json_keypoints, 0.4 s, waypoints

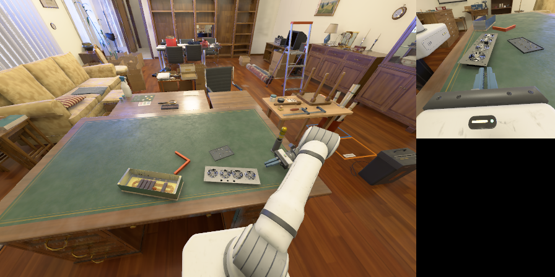R 472 -269 51, -8 95 -29, 100 8 1, 6. Base. Camera 7 140 709, 74 -9 -66, -12 -99 0
{"arm": {"points": [481.1, -383.5, 86.7, 459.0, -270.2, 51.3, 485.1, -268.1, 51.5]}, "base": [0.0, 0.0, 0.000]}

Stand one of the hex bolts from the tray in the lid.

{"arm": {"points": [478.4, -367.8, 87.1, 457.7, -254.5, 51.2, 481.3, -252.6, 51.6]}, "base": [0.2, 0.0, 0.000]}
